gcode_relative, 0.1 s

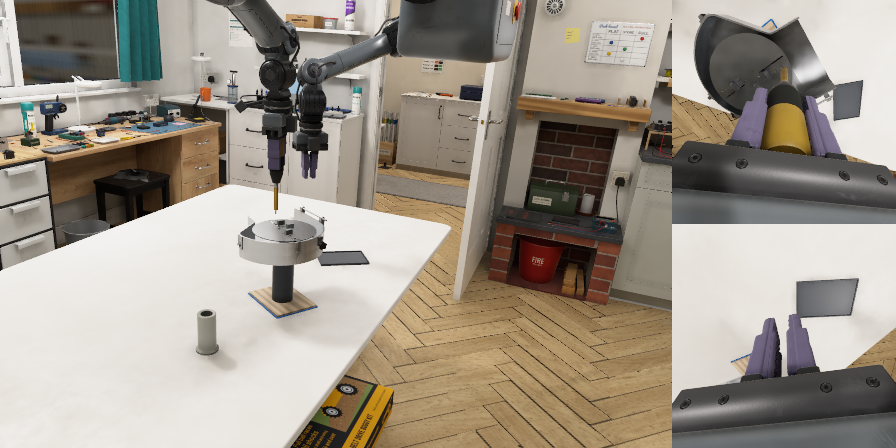R 450 -288 251, 0 0 -100, -72 -70 0, 13. L 408 -18 342, -1 -1 -100, 25 -97 0, 36. Base. Camera -238 1133 652, 36 -87 -33, -91 -40 6

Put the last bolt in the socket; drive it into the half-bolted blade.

T2 G91 G1 X0.0 Y0.0 Z0.0 A0.0 B0.0 C0.0 S27.4
